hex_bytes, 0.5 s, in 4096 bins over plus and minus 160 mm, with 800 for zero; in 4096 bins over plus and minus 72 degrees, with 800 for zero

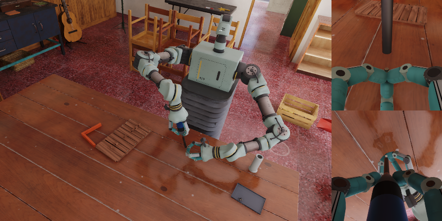R 144 785 786, 30 95 -7, 95 -28 16, 21, tips 0 -18 146, 17 8 146, -17 8 146. L 186 931 774, -87 41 27, 5 -46 88, 0, tips 0 8 131, 7 -4 132, -7 -3 131. Base. Camera 997, 5 64 77, 100 -8 0

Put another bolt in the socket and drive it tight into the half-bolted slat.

7FC7F8853800800800F4E8008008008008008007F47FF800807806808800800800FF3800800800800800800800800800800800800
